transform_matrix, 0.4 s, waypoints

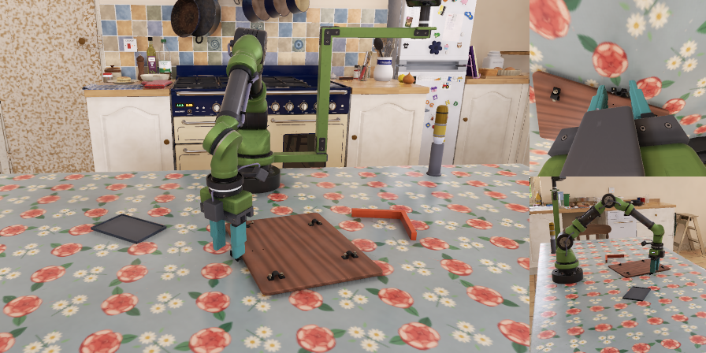R 478 -80 35, -8 3 -100, -68 -74 3, 41. Camera 1259 -83 433, -95 9 -31, 9 100 1
matrix: 0.732 -0.677 -0.079 0.478 -0.677 -0.736 0.033 -0.080 -0.081 0.029 -0.996 0.035; gripper: 0.041

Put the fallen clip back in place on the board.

matrix: 0.455 -0.890 -0.032 0.472 -0.888 -0.456 0.058 -0.084 -0.066 0.002 -0.998 0.032
